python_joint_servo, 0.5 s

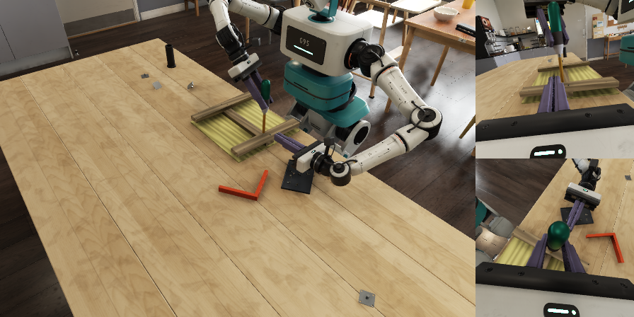R joints 118 16 -111 86 -29 57 119, 417 99 178, -21 58 -78, 93 36 1, 32. L joints 55 71 -79 90 -4 67 -114, 434 193 91, 6 -100 -3, -100 -6 -1, 2. Torso joints 219. Base. Camera 1138 889 839, -46 -61 -65, -80 60 -1
right.servo_j([2.066, 0.276, -1.940, 1.503, -0.502, 0.996, 2.082])
right.gripper.move(0.032)
left.servo_j([0.954, 1.231, -1.373, 1.563, -0.072, 1.173, -1.982])
left.gripper.move(0.002)
torso.move(0.219)
base.move(0.000, 0.000, 0.000)

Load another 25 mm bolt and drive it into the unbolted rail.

right.servo_j([2.058, 0.261, -1.946, 1.488, -0.507, 1.004, 2.079])
right.gripper.move(0.000)
left.servo_j([0.955, 1.231, -1.373, 1.561, -0.073, 1.174, -1.980])
left.gripper.move(0.000)
